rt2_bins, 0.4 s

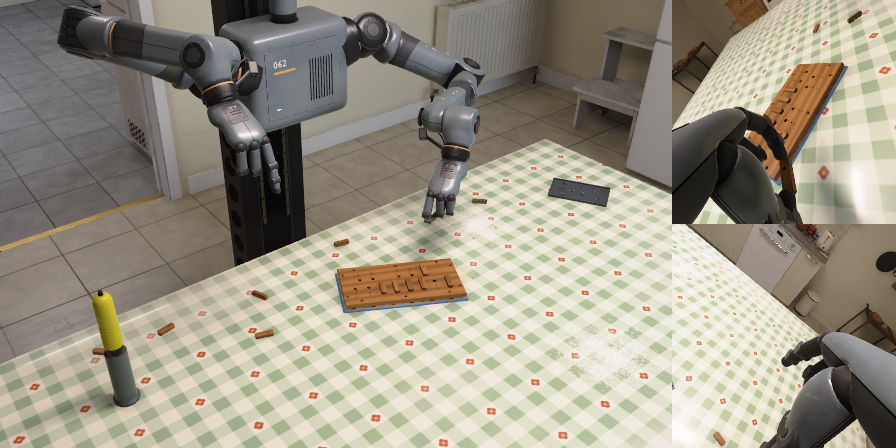R 504 -359 346, 0 0 -100, 100 0 0, 71, tips 17 -13 122, 29 105 124, 6 44 75, -13 40 67. L 514 97 85, -2 1 -100, -53 85 2, 18, tips 17 -23 108, 26 -70 108, 6 -45 63, -14 -43 56. Base. Camera 1477 -869 950, -68 48 -55, 59 81 -2

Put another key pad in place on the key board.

0 128 128 128 128 128 128 67 128 128 128 128 128 128 128 128 128 128 128 128 182 80 128 129 129 219 248 128 128 128 128 128 128 128 128 128 128 128 128 128 128 128
